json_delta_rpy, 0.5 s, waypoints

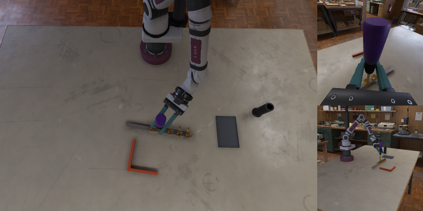R 451 12 157, 66 -55 -51, -64 -77 0, 29. Camera 559 9 781, -30 1 -95, -1 100 1

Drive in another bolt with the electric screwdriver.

{"arm": {"position": {"x": 0.2, "y": -0.1, "z": -5.0}, "rotation": {"roll": 0.0, "pitch": -0.1, "yaw": 0.0}, "grip": 0.00}}
